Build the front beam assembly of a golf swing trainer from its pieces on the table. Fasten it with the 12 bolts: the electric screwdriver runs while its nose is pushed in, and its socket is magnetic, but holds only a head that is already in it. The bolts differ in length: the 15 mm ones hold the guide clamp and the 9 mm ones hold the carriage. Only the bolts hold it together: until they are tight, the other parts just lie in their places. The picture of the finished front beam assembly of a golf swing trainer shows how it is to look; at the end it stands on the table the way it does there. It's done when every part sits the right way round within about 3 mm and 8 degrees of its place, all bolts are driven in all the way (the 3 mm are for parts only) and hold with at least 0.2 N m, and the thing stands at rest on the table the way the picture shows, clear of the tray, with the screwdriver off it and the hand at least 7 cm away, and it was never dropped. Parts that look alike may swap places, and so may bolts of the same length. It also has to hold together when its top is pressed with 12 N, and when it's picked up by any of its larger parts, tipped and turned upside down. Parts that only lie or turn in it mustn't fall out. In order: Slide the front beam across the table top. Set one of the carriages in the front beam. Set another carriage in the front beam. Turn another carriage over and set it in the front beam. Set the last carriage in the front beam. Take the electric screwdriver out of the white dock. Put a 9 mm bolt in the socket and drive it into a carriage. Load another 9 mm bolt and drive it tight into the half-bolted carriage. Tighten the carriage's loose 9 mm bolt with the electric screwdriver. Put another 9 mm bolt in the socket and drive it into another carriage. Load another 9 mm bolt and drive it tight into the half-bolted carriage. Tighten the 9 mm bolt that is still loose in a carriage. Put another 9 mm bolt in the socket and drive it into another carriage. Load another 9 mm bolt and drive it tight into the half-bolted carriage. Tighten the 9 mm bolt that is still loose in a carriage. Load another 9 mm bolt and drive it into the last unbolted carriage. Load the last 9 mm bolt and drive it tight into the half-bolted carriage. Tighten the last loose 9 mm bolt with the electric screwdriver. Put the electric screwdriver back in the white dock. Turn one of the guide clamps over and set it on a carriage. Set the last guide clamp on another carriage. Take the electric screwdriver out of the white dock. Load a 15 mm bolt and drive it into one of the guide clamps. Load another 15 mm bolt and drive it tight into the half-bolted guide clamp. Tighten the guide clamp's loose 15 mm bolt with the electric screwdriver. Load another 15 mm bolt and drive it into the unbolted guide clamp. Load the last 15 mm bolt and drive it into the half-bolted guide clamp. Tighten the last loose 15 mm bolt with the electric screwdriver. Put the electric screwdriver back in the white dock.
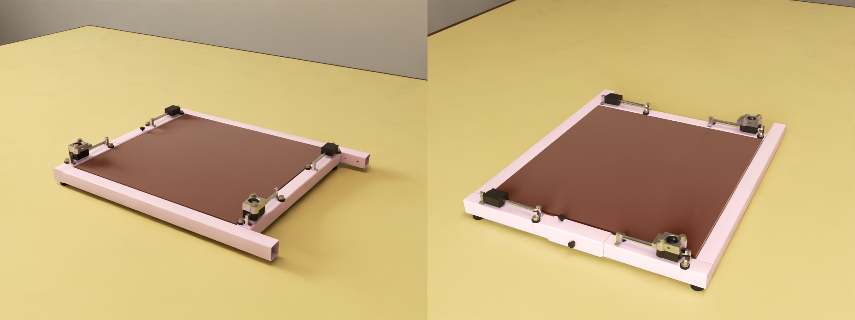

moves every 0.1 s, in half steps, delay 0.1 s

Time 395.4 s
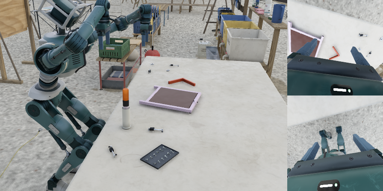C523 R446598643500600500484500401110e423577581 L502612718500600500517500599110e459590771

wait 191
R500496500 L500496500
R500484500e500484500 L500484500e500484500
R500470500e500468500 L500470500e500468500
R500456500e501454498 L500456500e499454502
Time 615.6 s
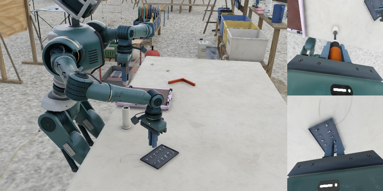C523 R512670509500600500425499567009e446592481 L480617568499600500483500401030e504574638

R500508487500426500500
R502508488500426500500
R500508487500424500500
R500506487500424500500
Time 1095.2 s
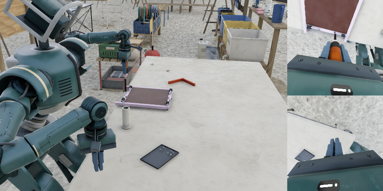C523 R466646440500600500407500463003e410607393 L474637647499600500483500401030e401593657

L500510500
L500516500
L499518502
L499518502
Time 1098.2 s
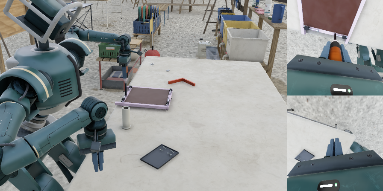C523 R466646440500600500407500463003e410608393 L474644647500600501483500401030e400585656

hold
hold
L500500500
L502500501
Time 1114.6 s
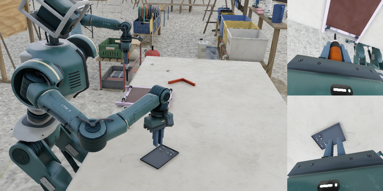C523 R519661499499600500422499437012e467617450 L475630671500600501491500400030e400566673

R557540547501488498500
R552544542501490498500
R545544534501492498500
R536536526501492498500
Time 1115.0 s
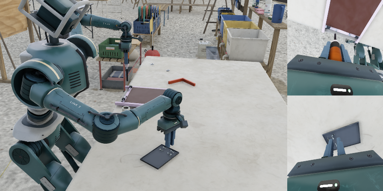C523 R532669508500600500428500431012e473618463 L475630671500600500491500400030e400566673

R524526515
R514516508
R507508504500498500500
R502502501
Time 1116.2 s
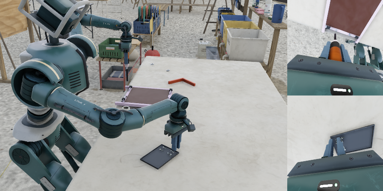C523 R536674511500600500430500428012e475619468 L475630671500600500491500400030e400566673

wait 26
R499500502
R496500503
R494502506
R490506510501502498500
R486510513
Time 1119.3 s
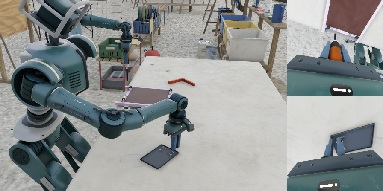C523 R535674513500600500430500429012e475620468 L475630671500600500491500400030e400566673

R484514512
R487514511
R491514509
R494514506
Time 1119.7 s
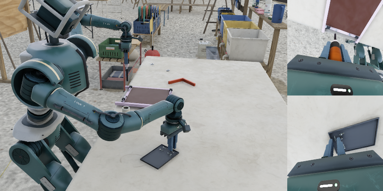C523 R532678515501600500430500429012e474622467 L475630671500600500491500400030e400566673

R499514502500502500500
R500510500
R500506500
hold
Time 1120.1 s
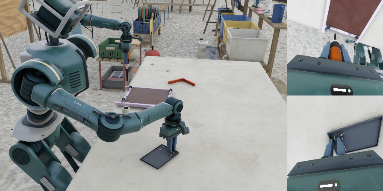C523 R532680515501600500429500430012e474623468 L475630671500600500491500400030e400566673

R500502500
R500502500500500500495
hold
hold
hold
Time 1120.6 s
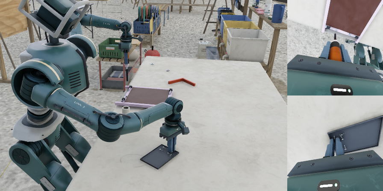C523 R532680515501600500429501430007e474623468 L475630671500600500491500400030e400566673

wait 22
R498502499
R495502497
R491502495
R487500495
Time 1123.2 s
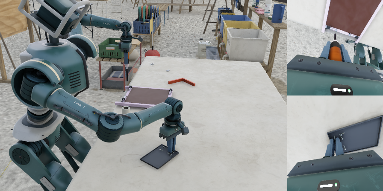C523 R531680515501600500429501430007e473623467 L475630671500600500491500400030e400566673

R483500493
R481498492
R481498492
R482498495
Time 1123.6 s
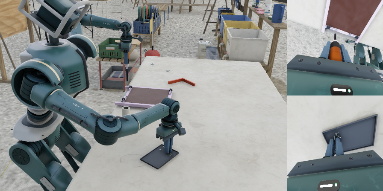C523 R527679513501600500429501430007e471623463 L475630671500600500491500400030e400566673

R481500492
R481502492
R481502494
R482500495
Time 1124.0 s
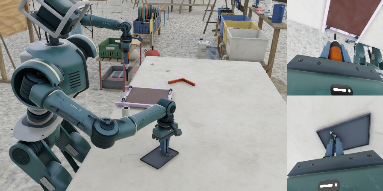C523 R523680512501600500429501430007e469624459 L475630671500600500491500400030e400566673

R482500495
R482502495
R484500496
R487498495
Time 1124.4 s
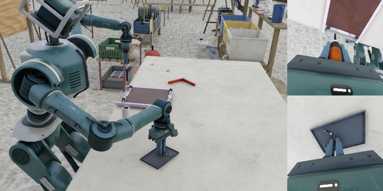C523 R520680511501600500429501430007e468625457 L475630671500600500491500400030e400566673

R491500495
R493500496
hold
hold
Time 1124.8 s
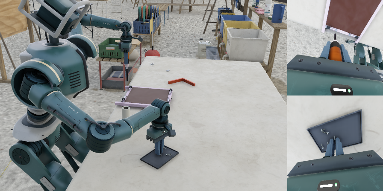C523 R518680510501600500429500430007e467625455 L475630671500600500491500400030e400566673

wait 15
R500500500500500500506
hold
hold
hold
hold
hold
hold
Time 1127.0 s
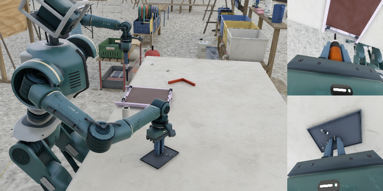C523 R518680510501600500429500430013e467625455 L475630671500600500491500400030e400566673

R501496498
R504490497500498500500
R514480496500496500500
R528474495500496500500
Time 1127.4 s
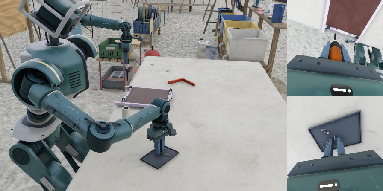C523 R520677510500600500430500428013e468624455 L475630671500600500491500400030e400566673

R548476492500494500500
R559484487500490500500
R553492486
R538498489501494498500
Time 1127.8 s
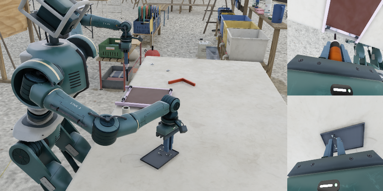C523 R530674507500600500434500425013e472620460 L475630671500600500491500400030e400566673

R521500495
hold
R501500498
hold
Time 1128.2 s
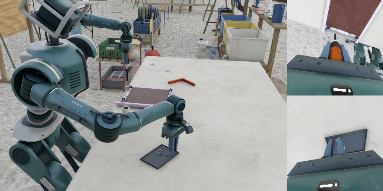C523 R533674507501600501435501424013e473619461 L475630671500600500491500400030e400566673

hold
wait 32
R500500500500496500500
R499500502500488500500
R499500502500476500500
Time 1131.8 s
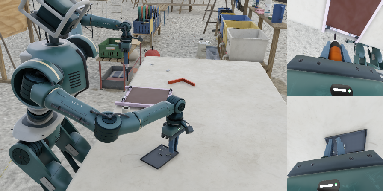C523 R533674506501600500437501423013e473619461 L475630671500600500491500400030e400566673

R498500504500462500500
R500500504498448499500
R500500504498438499500
R499500506500436500500
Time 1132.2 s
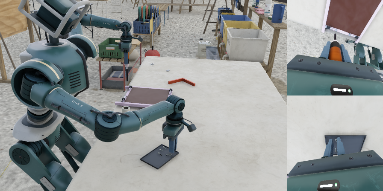C523 R533674507501600500464500407013e473618461 L475630671500600500491500400030e400566673

R498500504500442500500
R498500504499454502500
R499500502499470502500
R499500502500484500500
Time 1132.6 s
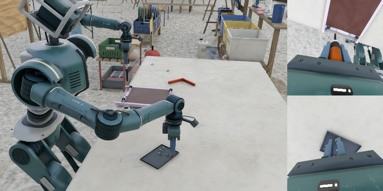C523 R533674508501600500502500400013e474616462 L475630671500600500491500400030e400566673

R500500500
R501500498500498500500
hold
R500500500
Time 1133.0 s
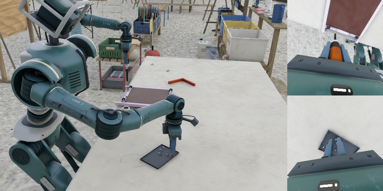C523 R533674508501600500507500400013e474616462 L475630671500600500491500400030e400566673

hold
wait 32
R497504501
R493506501500502500500
R485510499
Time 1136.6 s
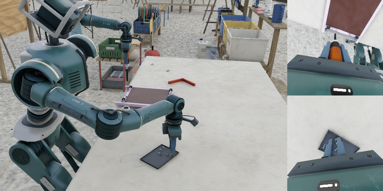C523 R532675508501600500506500400013e473617461 L475630671500600500491500400030e400566673

R479512498500502500500
R476514498500504500500
R477514501
R481516501500502500500
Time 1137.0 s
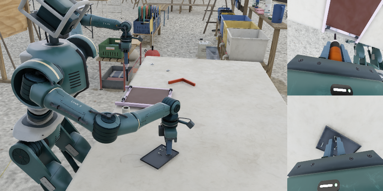C523 R527677508501600500505500400013e471619458 L475630671500600500491500400030e400566673

R488516498
R494514499e493514501
R498510499
R500508500
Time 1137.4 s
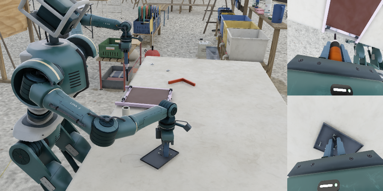C523 R526680508501600500504500400013e470621458 L475630671500600500491500400030e400565673

hold
hold
R500502500500502500487
hold
hold
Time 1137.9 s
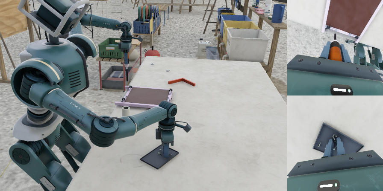C523 R526681508501600500503500400007e470621458 L475630671500600500491500400030e400565673

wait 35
R500500500
R498498499
R496492498500506500500
R492488493500514500500
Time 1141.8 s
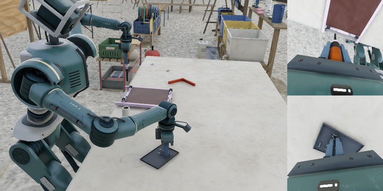C523 R525680507501600500502500400006e470621458 L475630671500600500491500400030e400565673

R485486490500526500500
R481490485502538501500
R476496480502548501500
R476500478500550500500
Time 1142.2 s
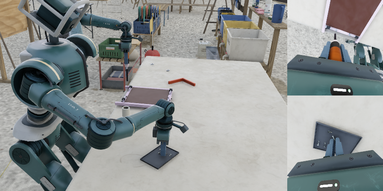C523 R521678505501600500475500403006e467621453 L475630671500600500491500400030e400565673

R482506483500542500500
R488510489500530500500
R494510494500516500500
R496510498
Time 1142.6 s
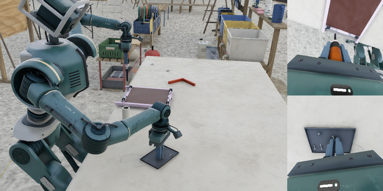C523 R518679502501600500454500411006e464623450 L475630671500600500491500400030e400565673

R498508499
hold
R499502497
hold
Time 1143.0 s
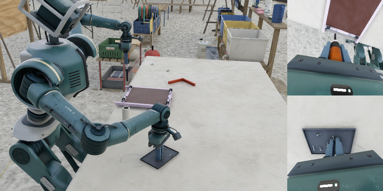C523 R518680502501600500453500412006e464623450 L475630671500600500491500400030e400565673

hold
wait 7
R500500500500500500515
R500500500500500500506
R500500500
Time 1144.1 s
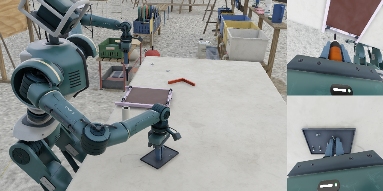C523 R518681502501600500453500411016e464623450 L475630671500600500491500400030e400565673

hold
R500498500
R500494500
R504488502500502500508
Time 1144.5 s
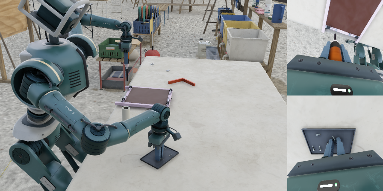C523 R518680502501600500453500411012e464623450 L475630671500600500491500400030e400565673

R510482503500504500500
R519478508500504500500
R533478511500506500500
R544480515500508500500
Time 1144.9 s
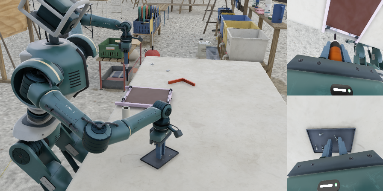C523 R521676503501600500451500413020e467621453 L475630671500600500491500400030e400565673

R545486513500508500500
R540492510500508500500
R530498507
R519498503
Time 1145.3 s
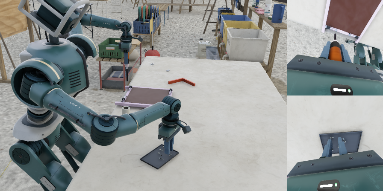C523 R530674506500600500446500416020e472619460 L475630671500600500491500400030e400565673

R508500502499502497500
R502500501
R500500500500500500500
hold
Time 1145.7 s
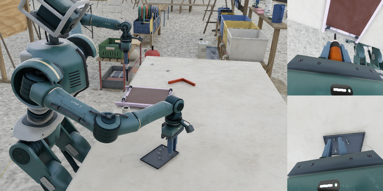C523 R532674506501600500445500416020e472619460 L475630671500600500491500400030e400565673

hold
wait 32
R498502499
R497504501500502500500
R496508503
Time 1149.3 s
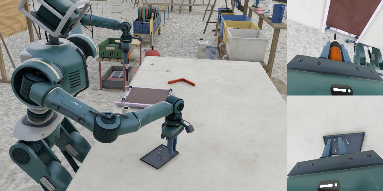C523 R531674506501600500445500417020e472619460 L475630671500600500491500400030e400565673

R497512505500504500500
R497518505500504500500
R496520503500504500500
R496520503500504500500
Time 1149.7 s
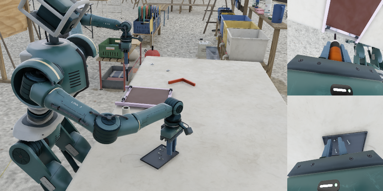C523 R531678507501600500443500418020e472621461 L475630671500600500491500400030e400565673

R496518503
R497514501
hold
R500504500
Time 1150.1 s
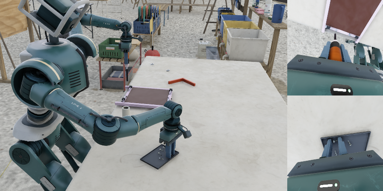C523 R530680507501600500442500419020e471622461 L475630671500600500491500400030e400565673

R500502500
R500500500500500500480
hold
hold
hold
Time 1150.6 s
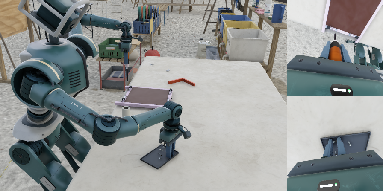C523 R530681507500600500442500419012e471622461 L475630671500600500491500400030e400565673

hold
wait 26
R498496499
R498492499
R497490501
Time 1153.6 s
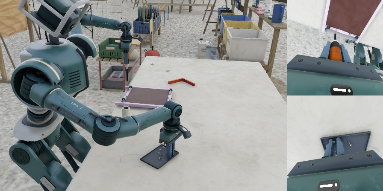C523 R530680507501600500442500419011e471622461 L475630671500600500491500400030e400565673

R496490503
R495494504
R496500507
R495508504
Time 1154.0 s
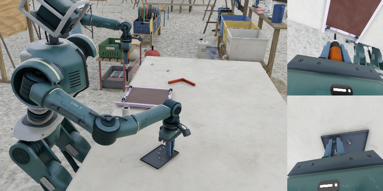C523 R529678508501600500442500419011e471621461 L475630671500600500491500400030e400565673

R497510501
R498508499
R500504500
hold
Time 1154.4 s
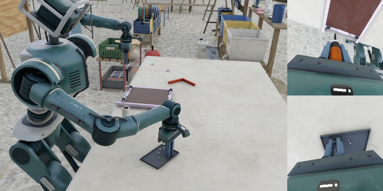C523 R529680508501600500442500419011e471622461 L475630671500600500491500400030e400565673

hold
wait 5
R500500500500500500514
R501500498500500500506
hold
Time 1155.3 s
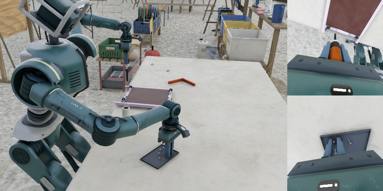C523 R529680508501600500442500419020e471622461 L475630671500600500491500400030e400565673

R500500500
R500498500
R499494502500502500500
R499488502500508500500
